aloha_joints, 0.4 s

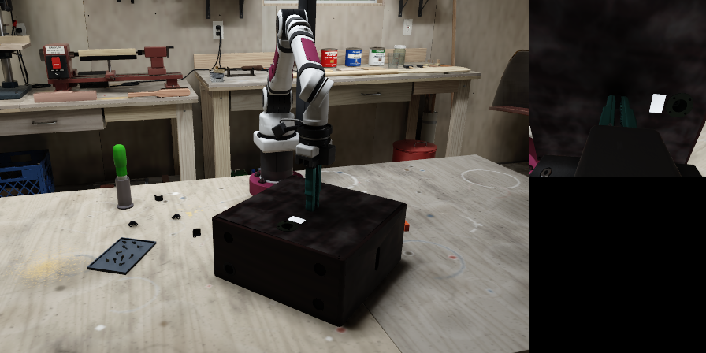R joints 7 38 81 -20 73 -67, 460 -54 154, -2 1 -100, 64 -77 -2, 7. Camera 1333 -389 553, -91 24 -34, 26 97 0
[0.122, 0.670, 1.407, -0.349, 1.282, -1.172, 0.09]

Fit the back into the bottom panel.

[0.120, 0.656, 1.446, -0.333, 1.223, -1.148, 0.00]
